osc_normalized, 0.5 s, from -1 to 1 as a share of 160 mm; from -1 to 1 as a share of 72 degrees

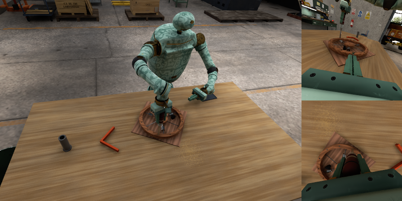R 644 -476 941, 11 1 -99, 2 -100 -1, 35. L 503 -110 842, 7 -99 -8, -100 -7 0, 2. Base. Camera 1127 -873 1631, -62 41 -66, 50 86 6

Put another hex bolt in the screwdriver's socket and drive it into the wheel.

[0.000, 0.001, 0.018, 0.000, 0.000, 0.000, 0.55, 0.000, 0.000, 0.000, 0.000, 0.000, 0.000, 0.99, 0.000, 0.000, 0.000]
